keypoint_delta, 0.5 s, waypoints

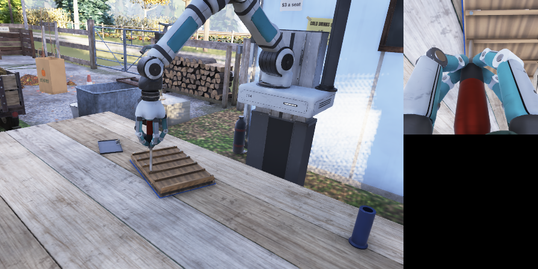R -158 381 946, 0 100 -1, 91 0 -40, 20, tips 0 -19 145, 18 -6 145, 11 14 145, -10 14 145, -16 -6 146. Base. Camera 1293, 2 34 94, 100 -5 0

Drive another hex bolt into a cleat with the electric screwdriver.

R500505500513500494486501507t501519488i472512478m487479484r518476478l526507482 B500500500
